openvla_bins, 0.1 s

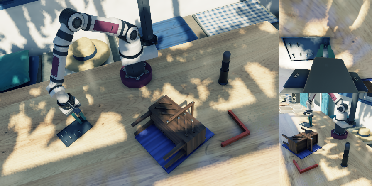R -274 126 1191, 25 58 78, 73 -64 24, 13. Camera 947, -14 -66 -74

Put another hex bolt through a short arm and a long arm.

128 128 128 128 128 128 41
